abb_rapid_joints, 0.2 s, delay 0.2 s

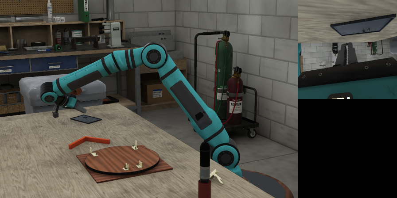R joints 28 30 84 -36 110 130, 638 -447 66, -80 -21 -56, 34 -93 -13, 6. Camera 1221 1724 644, -39 -89 -23, -91 41 -2
MoveAbsJ [27.8,29.7,83.9,-36.1,110.0,129.9], vmax, fine, tool0;
g_MoveTo 6.1;

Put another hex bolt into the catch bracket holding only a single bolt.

MoveAbsJ [23.0,25.1,88.7,-31.0,109.0,116.0], vmax, fine, tool0;
g_MoveTo 3.4;
